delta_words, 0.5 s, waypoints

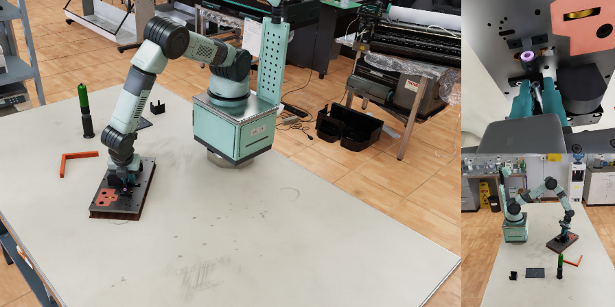R -298 867 1154, 0 93 37, -100 -1 2, 14. Camera 933, 3 54 84, 100 -5 0

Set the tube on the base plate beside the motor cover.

R up 1 near 1 open 15
